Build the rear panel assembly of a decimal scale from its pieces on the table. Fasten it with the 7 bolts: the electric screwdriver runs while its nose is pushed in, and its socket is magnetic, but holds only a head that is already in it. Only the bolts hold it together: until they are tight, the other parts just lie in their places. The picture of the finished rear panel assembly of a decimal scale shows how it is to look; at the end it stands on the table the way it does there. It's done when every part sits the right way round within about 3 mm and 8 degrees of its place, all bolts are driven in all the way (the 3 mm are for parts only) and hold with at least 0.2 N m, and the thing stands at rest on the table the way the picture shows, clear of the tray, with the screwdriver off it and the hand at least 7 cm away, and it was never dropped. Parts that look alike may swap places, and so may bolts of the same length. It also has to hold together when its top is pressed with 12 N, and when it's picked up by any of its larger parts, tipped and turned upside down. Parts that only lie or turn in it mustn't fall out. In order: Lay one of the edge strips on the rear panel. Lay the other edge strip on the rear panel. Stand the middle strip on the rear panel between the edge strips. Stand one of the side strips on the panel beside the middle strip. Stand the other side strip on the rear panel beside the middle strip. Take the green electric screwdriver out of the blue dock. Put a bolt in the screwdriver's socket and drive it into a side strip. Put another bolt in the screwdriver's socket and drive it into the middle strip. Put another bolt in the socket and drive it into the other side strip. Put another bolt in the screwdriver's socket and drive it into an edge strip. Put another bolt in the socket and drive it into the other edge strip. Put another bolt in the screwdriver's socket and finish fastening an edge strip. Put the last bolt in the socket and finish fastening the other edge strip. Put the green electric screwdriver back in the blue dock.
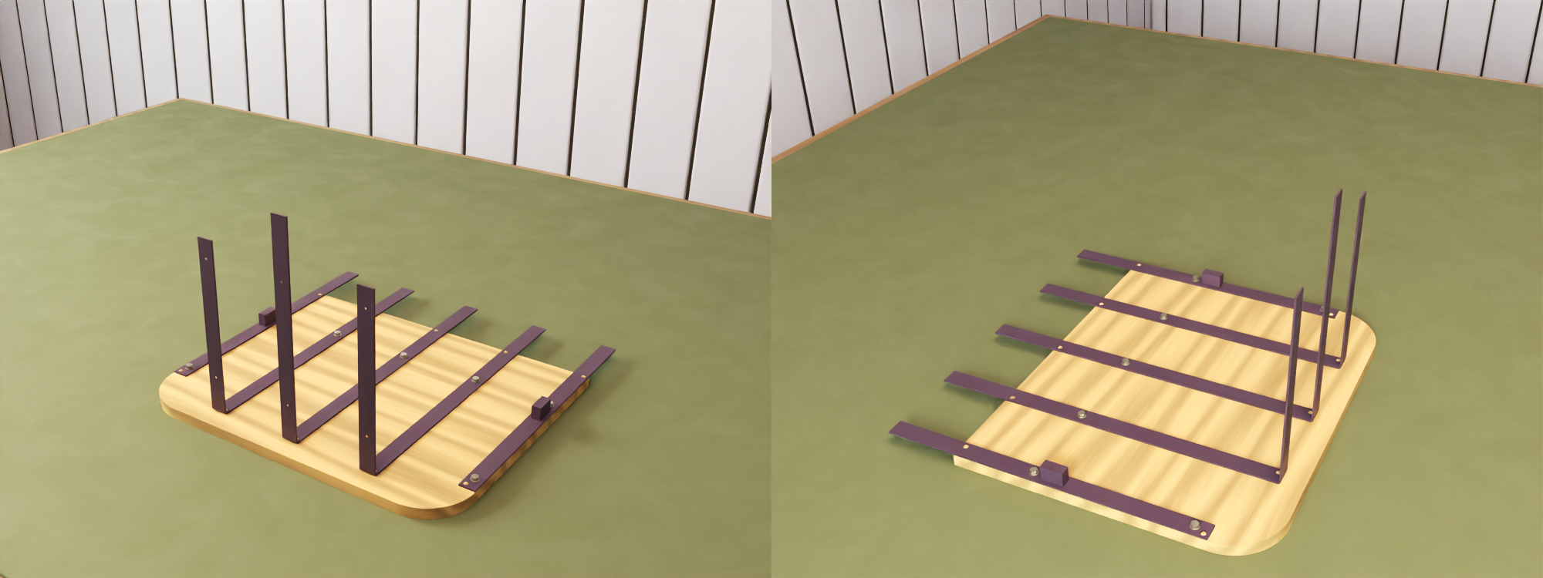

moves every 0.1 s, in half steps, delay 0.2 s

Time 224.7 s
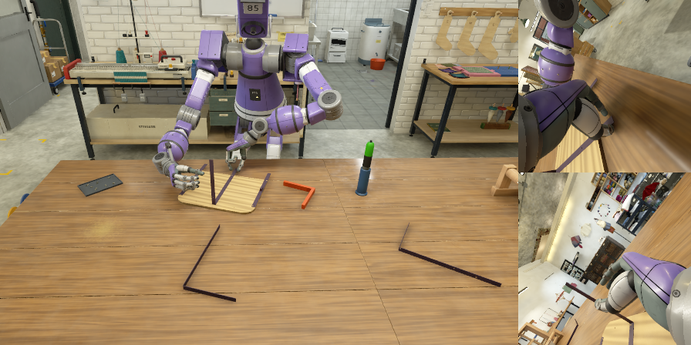C530 R450665529597494477476497403030t515525624i521569625m503570626r488570622e423651632 L478692592493594466597498476011t515472624i515435626m507457574r490459566e574621596

L506486497
L503464497
L501444499
L501432499
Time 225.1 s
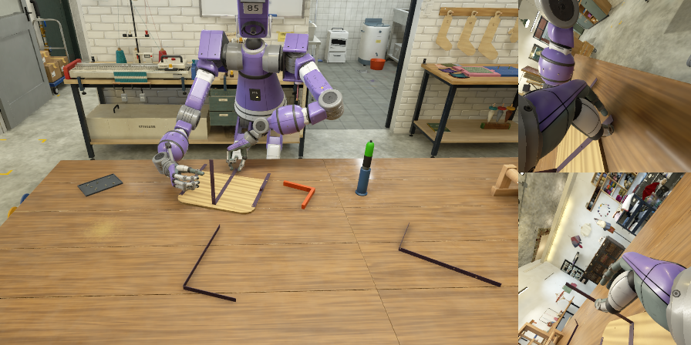C530 R450665529597494477476497403030t515525624i521569625m503570626r488570622e423651632 L479691592493594466597499476011t515472624i515435626m507457574r490459566e575620596

L501440499
L500456500
R500500500 L500476500
hold
